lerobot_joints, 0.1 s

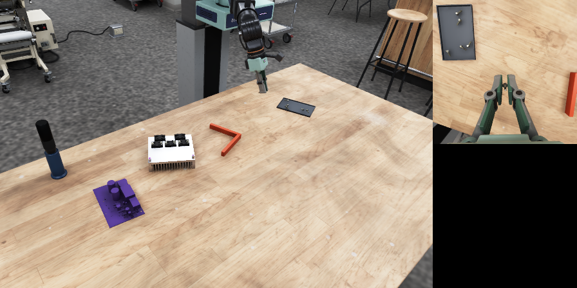R joints 35 82 55 55 18 -72 117, 585 -289 121, 31 14 -94, 40 -91 0, 8. Torso joints 685. Base. Camera 1339 -1187 723, -59 52 -61, 64 77 4
{"j1.pos": 34.7, "j2.pos": 81.8, "j3.pos": 55.0, "j4.pos": 55.0, "j5.pos": 18.1, "j6.pos": -72.2, "j7.pos": 117.5, "grip.pos": 9, "t1.pos": 685.0, "forward.pos": 0.0, "left.pos": 0.0, "turn_left.pos": 0.0}

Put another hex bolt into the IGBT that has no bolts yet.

{"j1.pos": 43.4, "j2.pos": 80.7, "j3.pos": 60.8, "j4.pos": 60.8, "j5.pos": 27.0, "j6.pos": -67.3, "j7.pos": 113.2, "grip.pos": 0, "t1.pos": 685.0, "forward.pos": 0.0, "left.pos": 0.0, "turn_left.pos": 0.0}
